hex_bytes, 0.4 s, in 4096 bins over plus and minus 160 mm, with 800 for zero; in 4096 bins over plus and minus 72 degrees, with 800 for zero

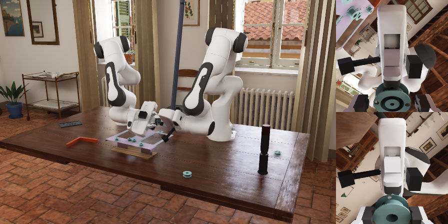R -65 460 1501, 88 0 -47, 33 -71 62, 40. L -48 460 1493, -88 0 47, -33 -71 -62, 55. Camera 669, 0 27 96, 100 1 0

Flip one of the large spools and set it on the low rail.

8047FF77A8128148208E68008056EC80B80B8024FA
